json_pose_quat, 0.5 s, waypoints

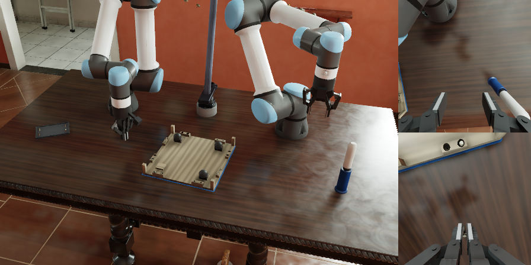R 415 -255 94, 0 -2 -100, 94 -34 1, 6. L 329 503 276, 0 0 -100, 9 100 0, 56. Camera 1724 401 1075, -80 -20 -56, -25 97 1
{"right": {"position": [0.415, -0.255, 0.094], "rotation": [0.007, 0.820, 0.573, -0.006], "gripper": 0.006}, "left": {"position": [0.329, 0.503, 0.276], "rotation": [0.002, -0.044, -0.999, 0.001], "gripper": 0.056}}

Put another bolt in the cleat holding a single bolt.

{"right": {"position": [0.427, -0.136, 0.080], "rotation": [0.095, 0.750, 0.645, -0.110], "gripper": 0.000}, "left": {"position": [0.329, 0.504, 0.276], "rotation": [0.002, -0.044, -0.999, 0.002]}}
